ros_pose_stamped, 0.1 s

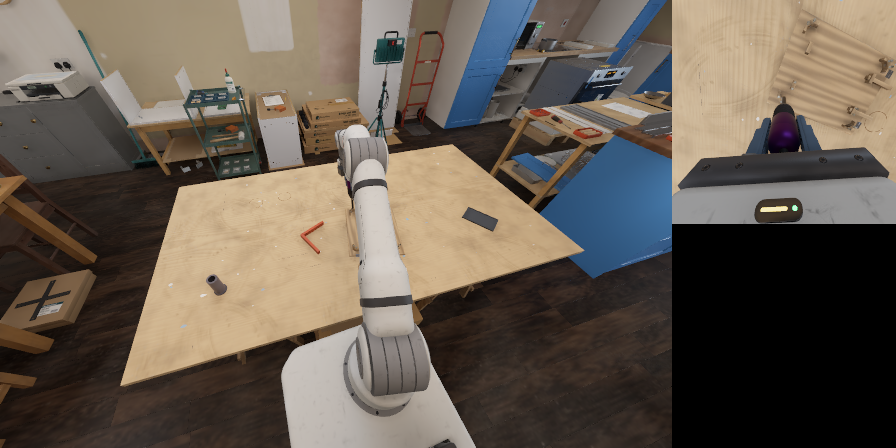R 744 -194 188, -4 -13 -99, -98 -19 6, 35. Base. Head -19 48. Camera -1 125 824, 63 -21 -74, -32 -95 0
pose: {position: {x: 0.7438, y: -0.1945, z: 0.1885}, orientation: {x: 0.770, y: -0.635, z: 0.027, w: 0.063}}
gripper: {position: 0.0350}
base: {forward: 0.0000, left: 0.0000, turn_left: 0.000}
head: {pan: -0.324, tilt: 0.836}

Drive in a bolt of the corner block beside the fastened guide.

pose: {position: {x: 0.7477, y: -0.1991, z: 0.1922}, orientation: {x: 0.771, y: -0.636, z: 0.012, w: 0.013}}
gripper: {position: 0.0003}
head: {pan: -0.321, tilt: 0.836}
